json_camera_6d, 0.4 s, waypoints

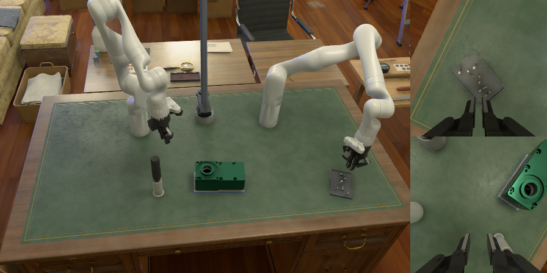R -169 1 1590, 5 66 75, 58 59 -56, 29. L 628 122 1633, -8 73 67, -57 -59 57, 10. Camera 1349, 2 -70 -71
{"right": {"position": [-0.169, 0.001, 1.590], "rotation": [0.814, -0.462, 0.351, 0.578, 0.589, -0.565], "gripper": 0.029}, "left": {"position": [0.628, 0.122, 1.633], "rotation": [-0.815, 0.343, -0.467, -0.575, -0.586, 0.572], "gripper": 0.010}}

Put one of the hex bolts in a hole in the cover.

{"right": {"position": [-0.038, -0.031, 1.575], "rotation": [0.932, -0.362, -0.021, 0.255, 0.694, -0.673], "gripper": 0.025}, "left": {"position": [0.612, 0.162, 1.664], "rotation": [-0.821, 0.276, -0.499, -0.553, -0.600, 0.578], "gripper": 0.010}}
